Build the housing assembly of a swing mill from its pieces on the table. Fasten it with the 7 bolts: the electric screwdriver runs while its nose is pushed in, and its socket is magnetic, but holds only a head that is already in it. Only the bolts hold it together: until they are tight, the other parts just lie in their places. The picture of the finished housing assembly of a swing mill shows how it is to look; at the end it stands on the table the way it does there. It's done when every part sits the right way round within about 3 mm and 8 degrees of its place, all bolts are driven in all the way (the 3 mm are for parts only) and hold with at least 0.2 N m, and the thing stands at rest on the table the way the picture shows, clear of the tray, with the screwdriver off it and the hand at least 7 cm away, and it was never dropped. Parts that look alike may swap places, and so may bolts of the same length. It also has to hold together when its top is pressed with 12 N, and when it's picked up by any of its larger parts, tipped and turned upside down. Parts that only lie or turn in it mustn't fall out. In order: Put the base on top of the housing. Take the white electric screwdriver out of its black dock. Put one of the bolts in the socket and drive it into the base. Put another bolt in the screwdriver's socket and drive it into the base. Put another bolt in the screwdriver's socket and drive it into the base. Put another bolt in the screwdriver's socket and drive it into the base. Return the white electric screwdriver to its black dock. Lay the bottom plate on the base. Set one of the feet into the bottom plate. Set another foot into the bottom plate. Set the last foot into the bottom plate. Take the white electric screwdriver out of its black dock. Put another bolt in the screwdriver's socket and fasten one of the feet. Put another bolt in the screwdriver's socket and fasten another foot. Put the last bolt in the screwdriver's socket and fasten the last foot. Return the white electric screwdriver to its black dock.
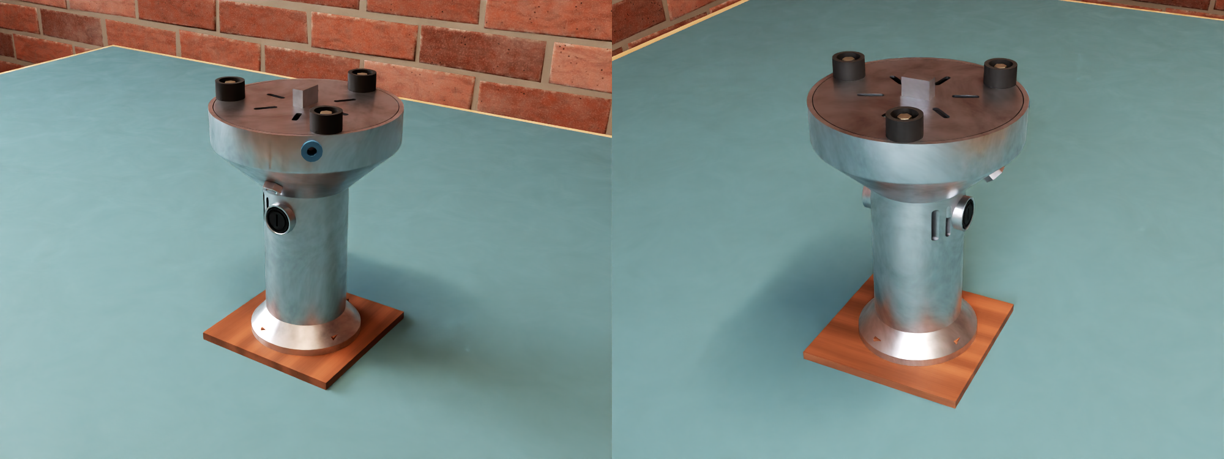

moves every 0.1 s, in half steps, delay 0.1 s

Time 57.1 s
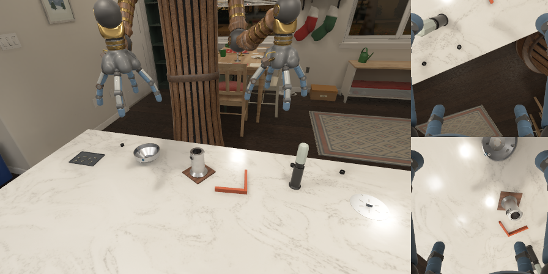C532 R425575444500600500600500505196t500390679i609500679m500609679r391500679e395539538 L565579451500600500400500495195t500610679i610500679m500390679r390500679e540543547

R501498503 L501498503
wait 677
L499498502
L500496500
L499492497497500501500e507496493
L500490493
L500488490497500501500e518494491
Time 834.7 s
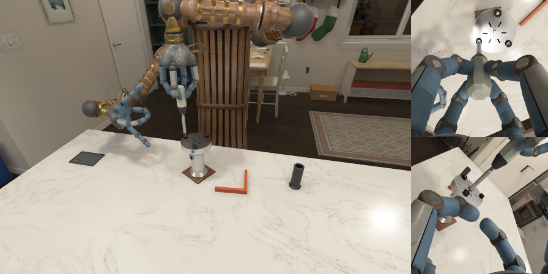C532 R433604461596508472472500404009t500486663i643500660m500514663r357500660e385626579 L474573449500600499598500481027t500522678i524500677m500476678r477500678e577517459

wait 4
L502498504
L503502507
L505504506
hold
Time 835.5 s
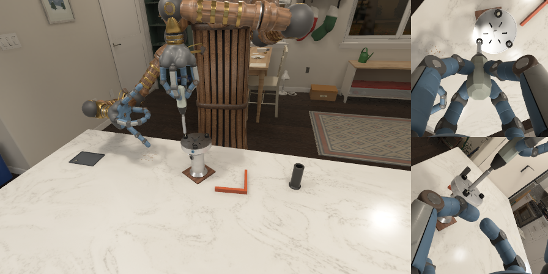C532 R433604461596508472472500404009t500486663i643500660m500514663r357500660e385626579 L474574450500600499598500481027t500522678i524500677m500476678r477500678e577517459

L503498499i469500480
hold
hold
hold
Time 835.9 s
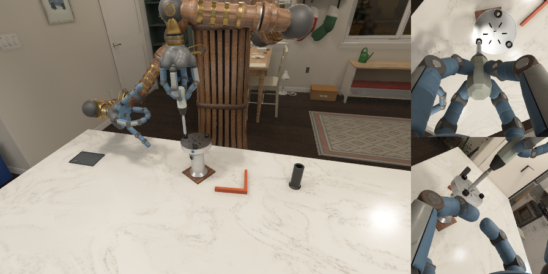C532 R433604461596508472472500404009t500486663i643500660m500514663r357500660e385626579 L474574450500600499598500481027t500522678i524500677m499476678r477501678e577518459

hold
hold
hold
hold
hold
hold
hold
hold
hold
hold
hold
hold
hold
hold
hold
hold
hold
Lt500477487m500534478
hold
hold
hold
hold
hold
hold
hold
hold
hold
hold
Lt500477486
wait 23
Li469501480
hold
hold
hold
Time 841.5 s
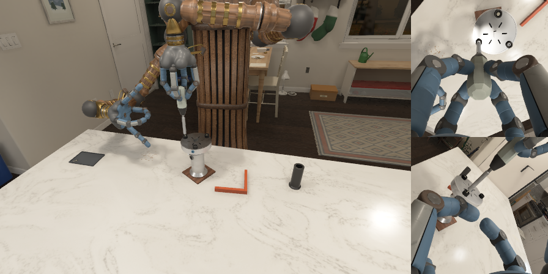C532 R433604461596508472472500404009t500486663i643500660m500514663r357500660e385626579 L474574450500600499598500481027t500523678i524500677m499476678r477501678e577518459

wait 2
L503498502e496498499
L502502501
L502502501
hold
L503498502
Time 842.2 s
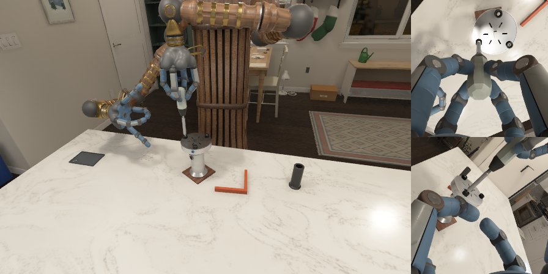C532 R433604461596508472472500404009t500486663i643500660m500514663r357500660e385625579 L474575450500600499598500481027t500523678i524500677m499476678r477501678e577518459

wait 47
Li469500481
hold
Lm500533478
hold
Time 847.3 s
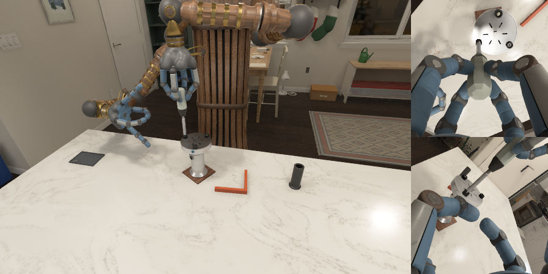C532 R433604461596508472472500404009t500486663i643500660m500514663r357500660e385625579 L474576450500600499598500481027t500523678i524500677m499476678r477501678e577518459

hold
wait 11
L503500502
L503502502
hold
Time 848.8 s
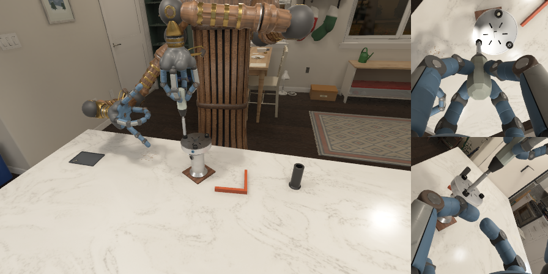C532 R433604461596508472472500404009t500486663i643500660m500514663r357500660e385625579 L474576450500600499598500481027t500523678i524500677m499476678r477501678e577518459

L502498504
hold
hold
hold
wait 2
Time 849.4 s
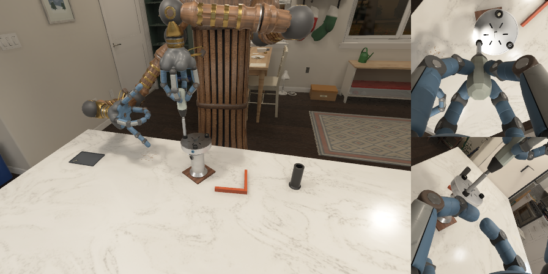C532 R433604461596508472472500404009t500486663i643500660m500514663r357500660e385625579 L474576450500600499598500481027t500522678i524500677m499476678r477501678e577518459

Lt499476486
hold
hold
hold
hold
hold
hold
hold
hold
hold
Li469501480
hold
hold
hold
Lm501533479
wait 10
Lm500533479
hold
hold
hold
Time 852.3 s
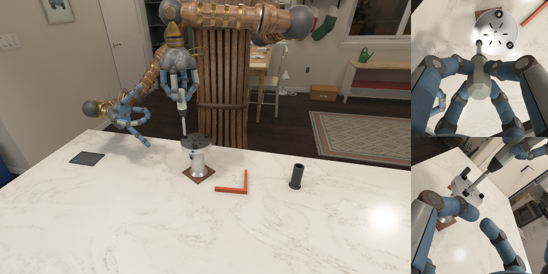C532 R433604461596508472472500404009t500486663i643500660m500514663r357500660e385625579 L474576450500600499598500481027t500522678i524500677m499476678r477501678e577518459

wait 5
Lr530500482
hold
hold
Lt499476485
Lt499476485
Lt499476485
Lt499476485
Lt499476485
Lt499476485
Lt499476486
Lt499476486
Lt499476485
Lt499476485
Lt499476485
Lt499476486
Lt499476486
Lt499476485
Lt499476485
Lt499476485i469500480
Lt499476486
Lt499476485
Lt499476485r530499481
Lt499476485
Lt499476485
Lt499476486
